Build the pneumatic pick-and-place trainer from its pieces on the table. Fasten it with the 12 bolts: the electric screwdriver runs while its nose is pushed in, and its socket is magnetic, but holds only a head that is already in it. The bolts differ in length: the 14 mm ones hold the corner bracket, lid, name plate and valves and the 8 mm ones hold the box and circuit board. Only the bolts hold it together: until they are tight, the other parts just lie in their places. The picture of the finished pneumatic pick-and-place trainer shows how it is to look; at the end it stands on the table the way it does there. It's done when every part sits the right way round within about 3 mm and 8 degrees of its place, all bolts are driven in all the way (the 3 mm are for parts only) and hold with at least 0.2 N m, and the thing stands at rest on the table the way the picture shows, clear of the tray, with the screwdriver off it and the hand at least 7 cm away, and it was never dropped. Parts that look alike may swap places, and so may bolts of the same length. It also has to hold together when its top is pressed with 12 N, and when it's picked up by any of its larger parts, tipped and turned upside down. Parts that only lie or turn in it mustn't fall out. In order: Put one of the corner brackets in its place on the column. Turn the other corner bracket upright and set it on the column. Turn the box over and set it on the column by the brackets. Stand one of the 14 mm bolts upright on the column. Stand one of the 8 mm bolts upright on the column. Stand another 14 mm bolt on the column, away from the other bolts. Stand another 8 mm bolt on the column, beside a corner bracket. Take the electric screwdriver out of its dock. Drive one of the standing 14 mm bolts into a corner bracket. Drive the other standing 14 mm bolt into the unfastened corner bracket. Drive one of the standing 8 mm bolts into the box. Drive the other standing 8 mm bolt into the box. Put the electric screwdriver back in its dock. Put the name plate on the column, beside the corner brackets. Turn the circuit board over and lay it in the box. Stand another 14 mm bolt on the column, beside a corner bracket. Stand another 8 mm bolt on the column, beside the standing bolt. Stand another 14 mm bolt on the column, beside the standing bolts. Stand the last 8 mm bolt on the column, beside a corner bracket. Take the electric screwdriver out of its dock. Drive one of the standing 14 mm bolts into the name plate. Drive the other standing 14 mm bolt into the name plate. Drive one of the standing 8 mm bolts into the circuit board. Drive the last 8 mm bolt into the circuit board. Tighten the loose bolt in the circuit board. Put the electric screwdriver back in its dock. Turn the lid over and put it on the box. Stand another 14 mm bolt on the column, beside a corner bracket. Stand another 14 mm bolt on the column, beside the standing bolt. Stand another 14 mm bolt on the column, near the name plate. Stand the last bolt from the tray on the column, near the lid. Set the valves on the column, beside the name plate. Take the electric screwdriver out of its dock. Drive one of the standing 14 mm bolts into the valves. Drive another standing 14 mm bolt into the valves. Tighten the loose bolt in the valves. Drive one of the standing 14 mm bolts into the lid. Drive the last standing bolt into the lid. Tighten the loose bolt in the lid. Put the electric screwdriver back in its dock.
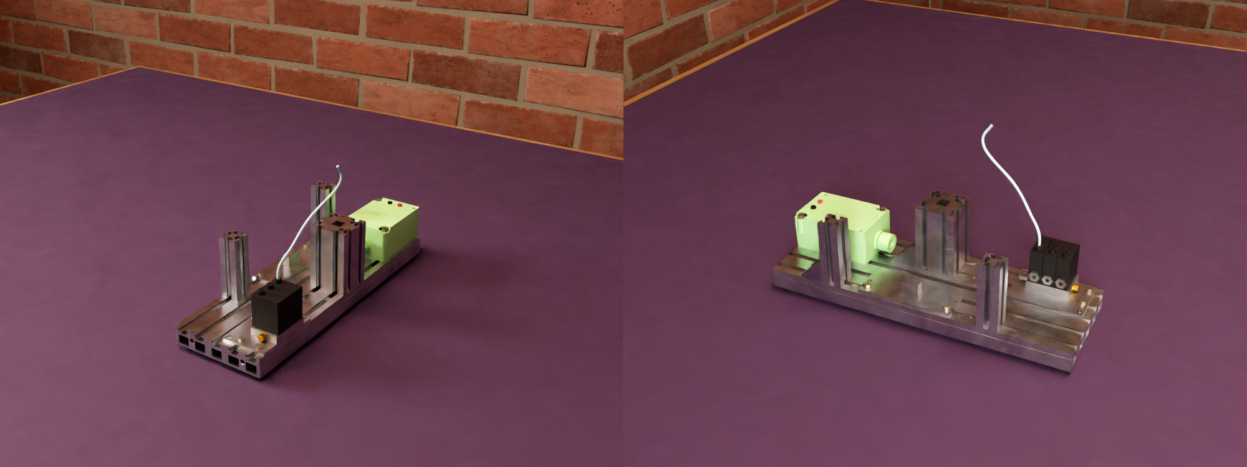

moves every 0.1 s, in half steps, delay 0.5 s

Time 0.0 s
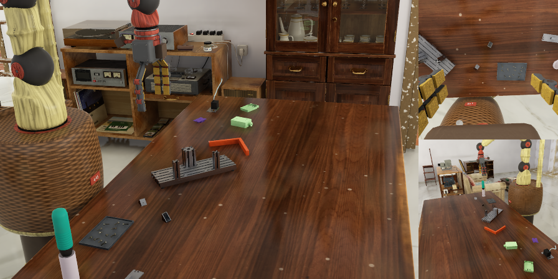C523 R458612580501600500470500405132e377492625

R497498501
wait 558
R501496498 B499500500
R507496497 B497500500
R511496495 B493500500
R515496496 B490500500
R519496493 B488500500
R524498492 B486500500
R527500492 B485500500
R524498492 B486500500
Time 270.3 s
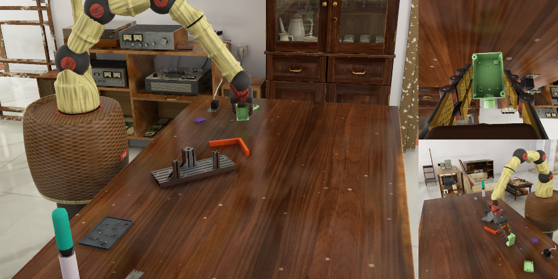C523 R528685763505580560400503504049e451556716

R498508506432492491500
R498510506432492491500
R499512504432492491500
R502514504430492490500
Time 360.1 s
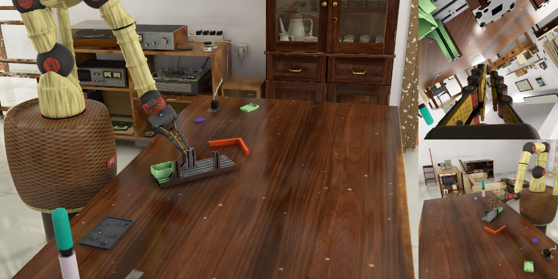C523 R468670637546527416586462535006e406551693

R464514536
R493512514500502500500
R504508501
hold
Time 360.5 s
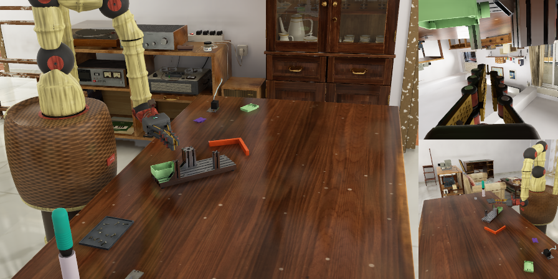C523 R456672650547509412588498548006e412563705

hold
hold
hold
hold
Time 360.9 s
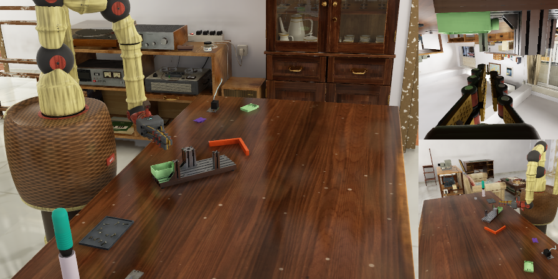C523 R454675654547508412588499547006e412566710

hold
hold
hold
hold
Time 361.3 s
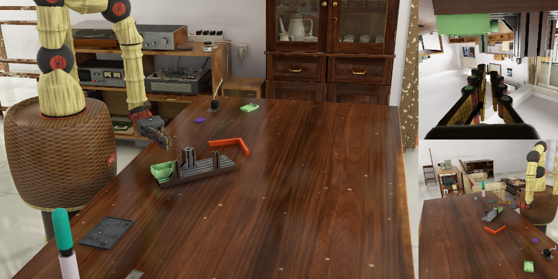C523 R454675654547509412588499547006e412566710

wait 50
R508496503
R524496511e528502512
R539496517e541500518
R546494521e543498519
R538500518
R526508515
R512510508
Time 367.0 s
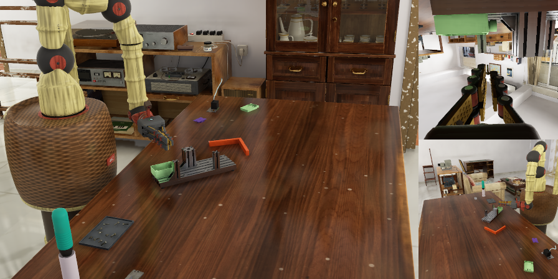C523 R456675655547509412588499547006e414566711

R503504502
hold
hold
R498496499
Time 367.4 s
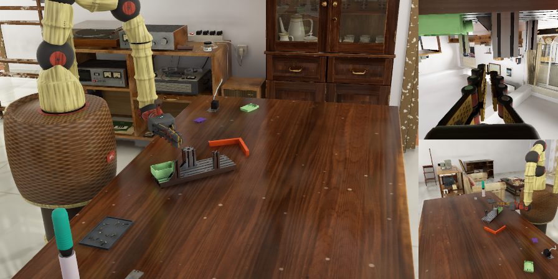C523 R465676659546509412589499547006e420567714

hold
hold
hold
hold
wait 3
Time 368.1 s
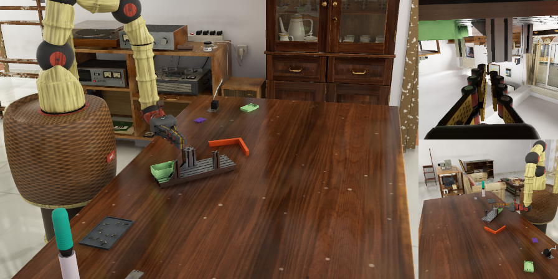C523 R466676659547509412588499547006e420567715

R500498500
R500498500501500498500
R500498500
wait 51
R498498499
R498500499
R498502499
R497502498
R497502498
hold
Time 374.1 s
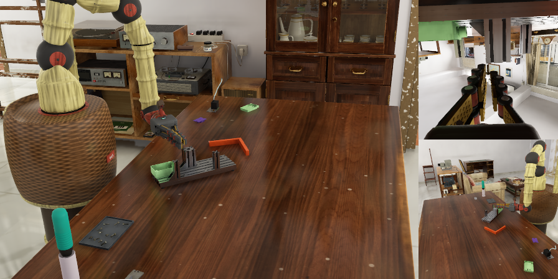C523 R466677659547509412588498547006e420568715

R497502501
R497506501
R498508499
R501508498
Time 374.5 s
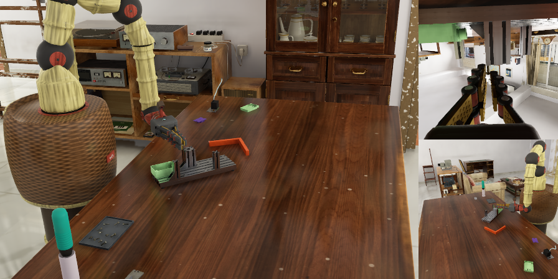C523 R466678659547509412588498547006e421569715

R499506497
hold
R498500499
R498500499
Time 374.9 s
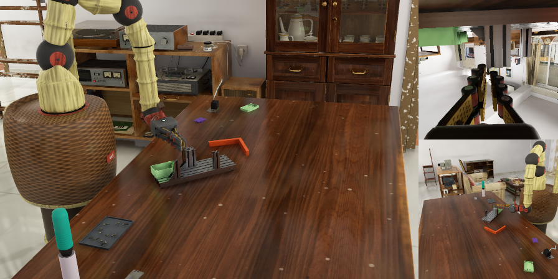C523 R466679659547509412588498547006e421570715

R498496499
hold
hold
hold
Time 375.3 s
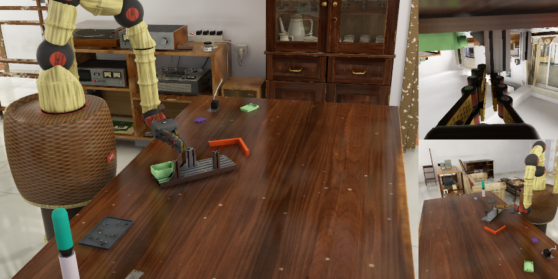C523 R466680659547509412588498547006e422571715

hold
hold
hold
hold
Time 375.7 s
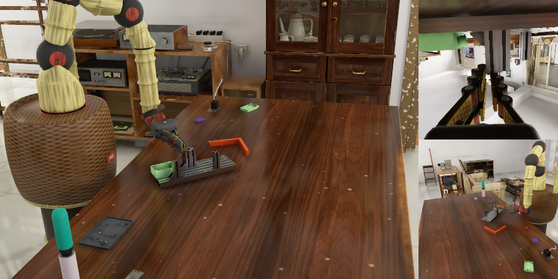C523 R466680659547509412588498547006e422571715

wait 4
R498496503
R497496505
R497496505
hold
hold
R498498499
hold
hold
hold
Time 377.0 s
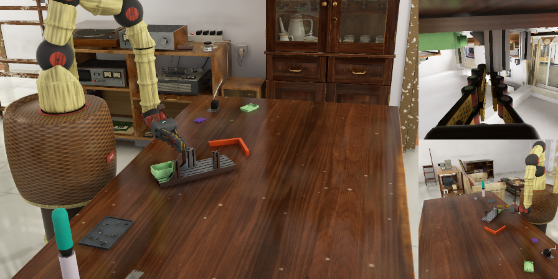C523 R466680660547509412588499547007e421571716

hold
hold
hold
hold
R498496499500500500514
R498496499500500500506
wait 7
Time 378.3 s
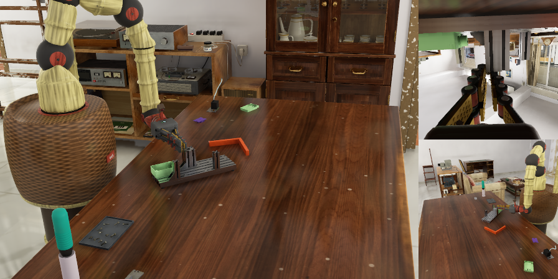C523 R466680660547509412588499547013e421571716

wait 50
R497496501
R492484502
R483472501501502498500
R469470477507506497500
R455476449515514496500
R446484421525526490500
R443488412535536487503
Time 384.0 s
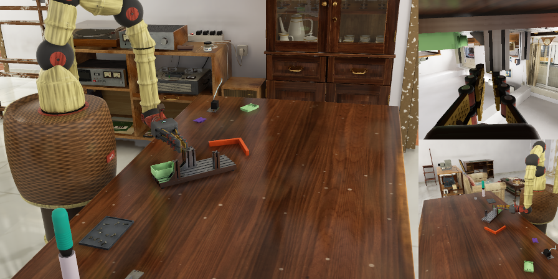C523 R465679660547509412588499547013e421570716

R443492409539542488500
R441494411540542486500
R444498410540542486500
R443500409540542486495
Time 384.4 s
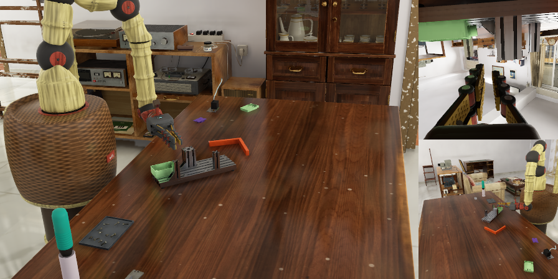C523 R457675652539516409592491538013e418561710

R445500409540542486500
R443502409540542486500
R446504407542542487505
R449506406542542487500
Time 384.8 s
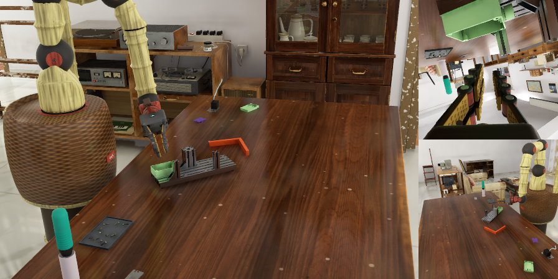C523 R448675636518537409597477510016e412546694

R453510404540542486500
R453512404539542488500
R452514406539540488500
R452514406540540486500
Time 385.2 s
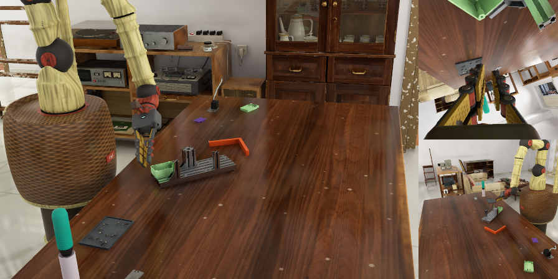C523 R437676619498561421592470474010e403534677

R450514409539540485500
R453514411538542487500
R452518413539540488500
R453520411539540488500e481528377
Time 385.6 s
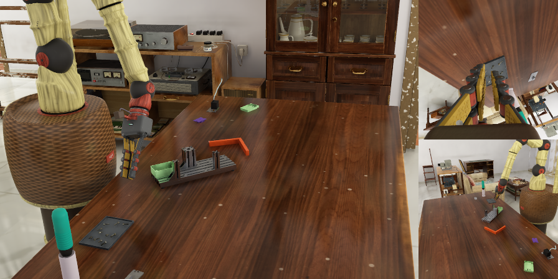C523 R428678600484582445576475441010e399528659

R453522411537536488500
R458524415529530488500
R461528424517518492500
R469528434
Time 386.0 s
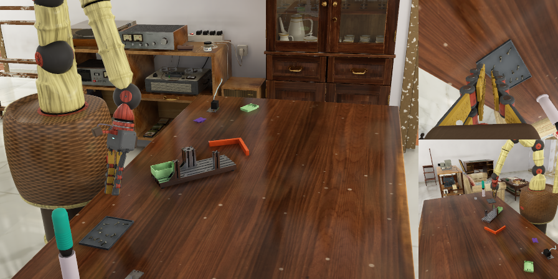C523 R419681581482595476553489416010e398525634

R482528462
R495528489
R501524503
R502516501
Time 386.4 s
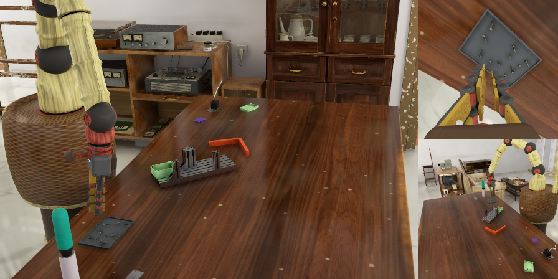C523 R410687562488599504532507405010e392535613

R500506500
R499500502500500500500
R499496502
hold
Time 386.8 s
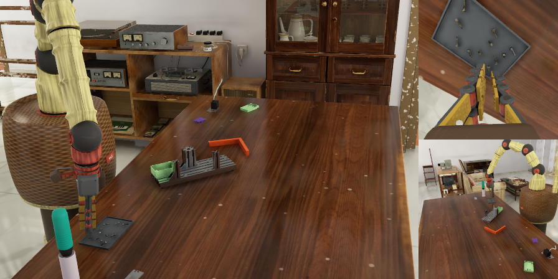C523 R407694555488599505530508405010e391541608

hold
hold
hold
hold
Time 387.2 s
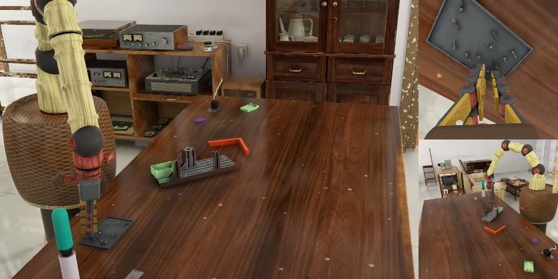C523 R407695555488599505531508405010e392542607

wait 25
R495502504500504500500
R493506507500508500500
hold
hold
R499496502
hold
hold
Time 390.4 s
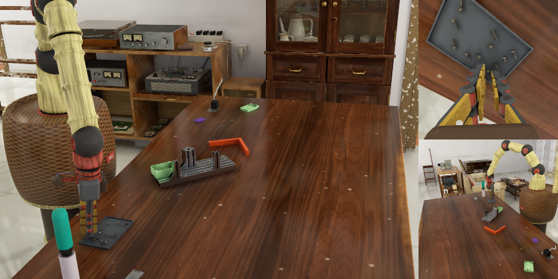C523 R407697556488599505527508404010e392543607

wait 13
R499498502
R497502501
R498506499
R498506499
hold
R498500503
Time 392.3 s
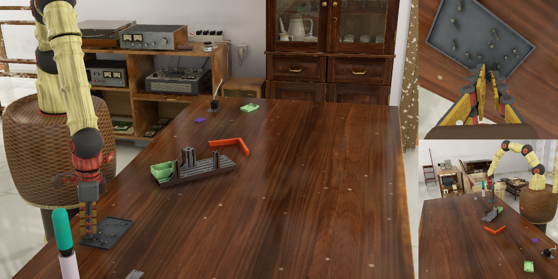C523 R407697556488599505527508404010e392543607

R498500503
R498502503
R499496502
hold
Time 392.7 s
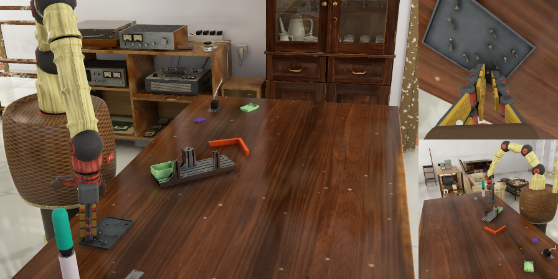C523 R407698555488599505527508404010e392544606

hold
hold
R498496503
hold
hold
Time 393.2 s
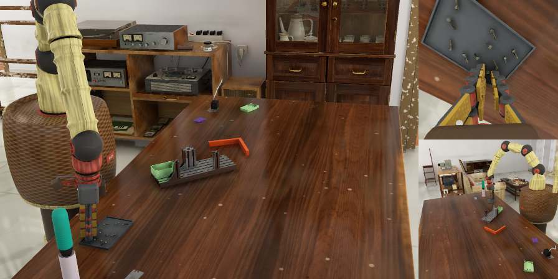C523 R406698555488599505527508404010e392544606

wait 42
R499498502500500500497
hold
hold
hold
hold
hold
R498498503498500499497
hold
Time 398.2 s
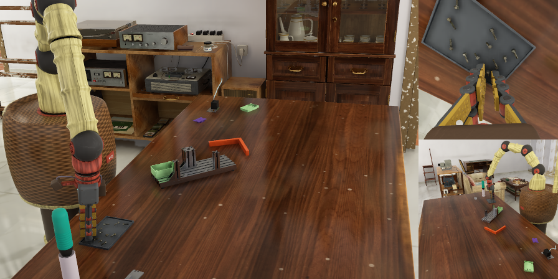C523 R406698555488599505527509404010e392544606

hold
R499498502
hold
hold
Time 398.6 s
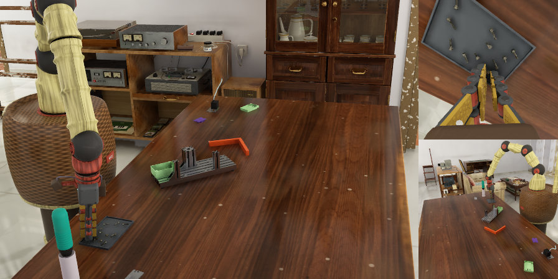C523 R406698555488599505527508404006e392544606

hold
hold
hold
hold
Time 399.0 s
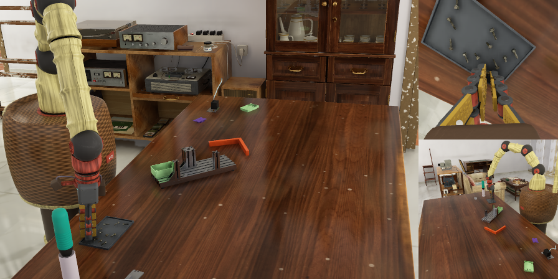C523 R406699555488599505527508404006e391544606

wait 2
R504488505
R511472509
R521468519499500502500
R533476527
R539490531
R543498529
R535510523
R522520517
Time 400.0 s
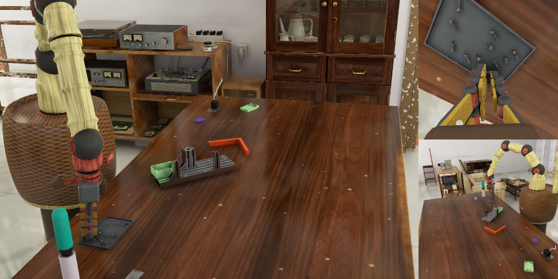C523 R409695556488599504527508404006e392541609

R509516511
R503506507
hold
hold
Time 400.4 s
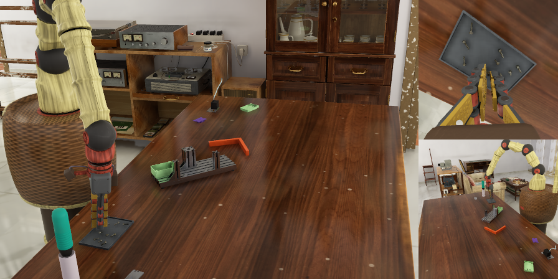C523 R417695562487599504527508404006e398541611

hold
hold
hold
hold
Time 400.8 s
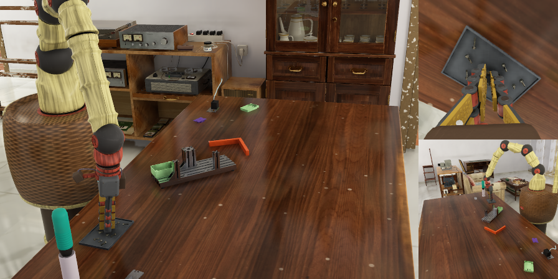C523 R418698563487599505527508404006e399543611

R501498503
R501500503
R501500503
R501500503
R501500503
hold
R499496502
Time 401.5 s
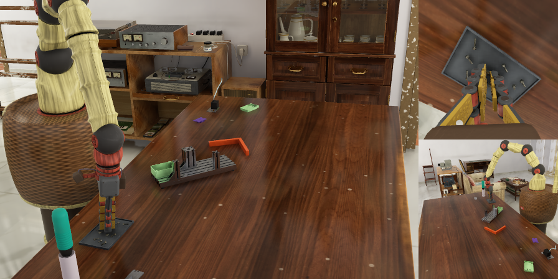C523 R419698563487599505527508404006e399543611

hold
hold
hold
hold
hold
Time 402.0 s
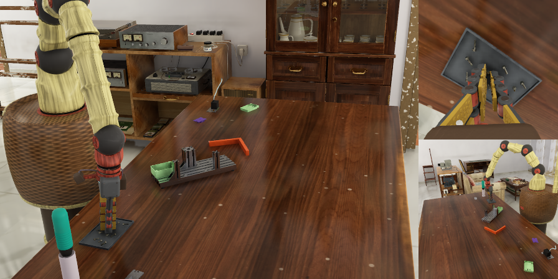C523 R419698563487599505527508404006e400544611

hold
hold
hold
R499496502500500500504
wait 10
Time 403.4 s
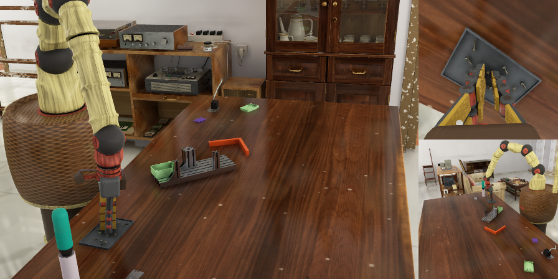C523 R419698563487599505527508404010e399543611

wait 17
R498494503500502500500
R499486502500510500500
R501476503498522499500
R502478501497542498500
R499486504496560499500
R498494503496572499500
R501494503496574499500
R501492503496572499500
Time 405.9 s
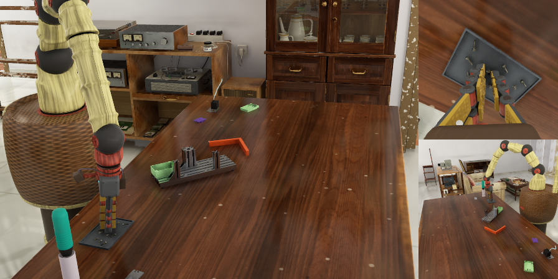C523 R419696563488599505517507402010e399542611

R501492503496572499500
R501492503497572498500
R501492503497572498500
R501492503496572499500
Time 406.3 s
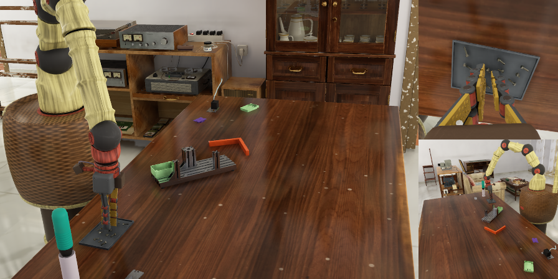C523 R420695563492599507467504406010e397541611

R499492504496572499500
R499492504496574499500
R501492503496572499500
R501492503496572499500
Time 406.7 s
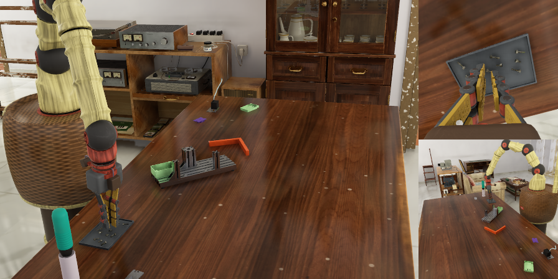C523 R421694563496600508425502434010e395540611

R501492503494572498500
R499494502496572499500
R501494503496572499500
R501492503496574499500
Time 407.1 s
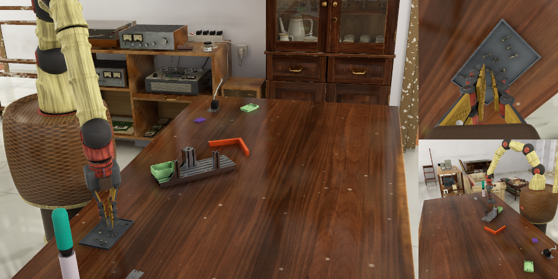C523 R421693562499600506403501474010e394539612

R502492504494574498500
R501492506496572499500
R501492503496572499500
R502492501496572499500
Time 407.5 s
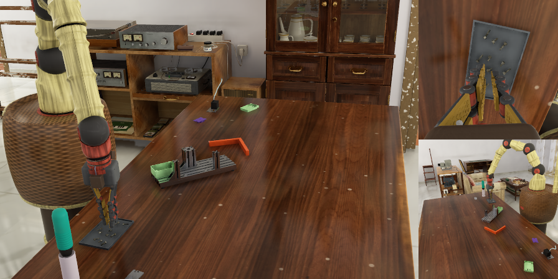C523 R421693562502600502403501525010e393537614

R501492503496570499500
R503490507496562499500
R503492507496550499500
R500508507498528499500
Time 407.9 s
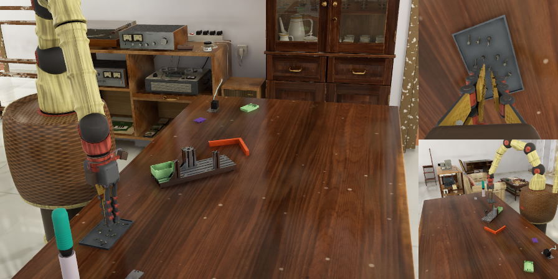C523 R421691562502600497434503575010e393535616

R497522505500510500500
R497526505
R499516502
R499506504
